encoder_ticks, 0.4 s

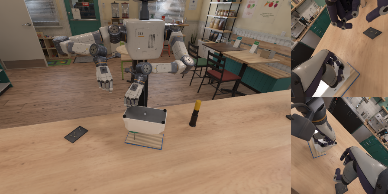R joints 46 78 -48 129 58 -65 42, 470 -300 270, 1 -1 -100, 99 17 1, 17, tips 17 24 106, 17 69 108, 7 43 74, -10 40 66, -21 39 59. L joints 64 -1 -76 79 42 -66 33, 539 -190 195, 0 -1 -100, -71 71 0, 3, tips 18 -33 107, 19 -57 108, 6 -44 64, -10 -42 57, -21 -41 52. Torso joints 757. Base. Camera 1192 -284 687, -81 22 -55, 25 97 2
2566,2939,1498,3519,2707,1311,2531,17,17,24,106,17,69,108,7,43,74,-10,40,66,-21,39,59,2776,2035,1186,2952,2529,1294,2424,3,18,-33,107,19,-57,108,6,-44,64,-10,-42,57,-21,-41,52,757,0,0,2048

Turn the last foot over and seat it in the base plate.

2566,2939,1498,3519,2707,1311,2530,17,17,25,107,17,70,108,7,43,74,-10,40,66,-21,39,60,2776,2035,1186,2952,2529,1294,2424,0,19,-37,104,20,-53,106,6,-44,64,-10,-42,57,-21,-40,53,757,0,0,2048
